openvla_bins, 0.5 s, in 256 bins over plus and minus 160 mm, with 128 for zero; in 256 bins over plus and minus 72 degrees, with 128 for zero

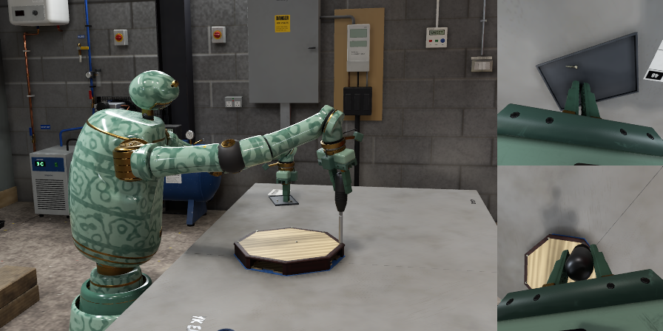R 274 65 1732, 23 91 35, 60 15 -78, 36. L 154 135 2418, 2 98 19, 37 -19 91, 6. Base. Camera 1373, -2 -98 -19

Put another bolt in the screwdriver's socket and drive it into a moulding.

128 134 129 128 128 128 60 128 128 128 128 128 128 19 128 128 128
